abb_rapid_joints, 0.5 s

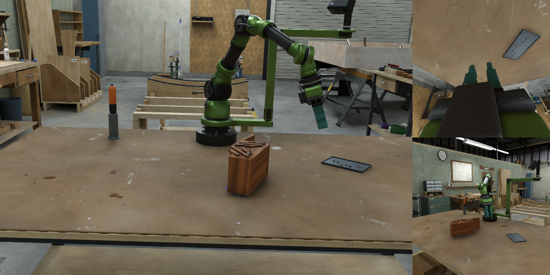R joints -33 30 -2 81 0 68 105, 423 319 186, 6 33 -94, -98 19 0, 26. Camera 1688 -30 473, -97 -1 -26, -1 100 3
MoveAbsJ [-32.6,29.6,-2.1,80.6,-0.2,67.7,105.0], vmax, fine, tool0;
g_MoveTo 26.0;

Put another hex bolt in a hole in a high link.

MoveAbsJ [-48.7,39.5,-4.1,67.0,-10.8,75.4,120.7], vmax, fine, tool0;
